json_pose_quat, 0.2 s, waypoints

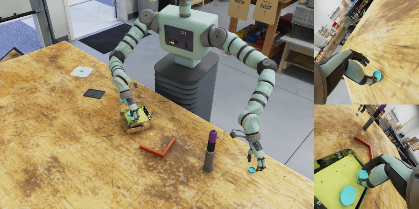R 559 16 70, 1 2 -100, 44 90 2, 26, tips 13 19 105, 20 56 106, 6 58 105. L 499 633 50, 1 1 -100, -50 -87 -1, 44, tips 13 -11 105, 20 -68 105, 6 -67 105. Base. Camera 1424 748 1026, -65 -45 -61, -56 83 0
{"right": {"position": [0.559, 0.016, 0.070], "rotation": [0.003, 0.227, 0.974, 0.010], "gripper": 0.026, "thumb": [0.013, 0.019, 0.105], "index": [0.020, 0.056, 0.106], "middle": [0.006, 0.058, 0.105]}, "left": {"position": [0.499, 0.633, 0.050], "rotation": [0.007, -0.966, 0.259, -0.003], "gripper": 0.044, "thumb": [0.013, -0.011, 0.105], "index": [0.020, -0.068, 0.105], "middle": [0.006, -0.067, 0.105]}, "base": [0.000, 0.000, 0.000]}

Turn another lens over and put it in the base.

{"right": {"position": [0.559, 0.016, 0.068], "rotation": [0.004, 0.267, 0.964, 0.009], "gripper": 0.011, "thumb": [0.013, 0.030, 0.102], "index": [0.019, 0.050, 0.104], "middle": [0.006, 0.053, 0.103]}}
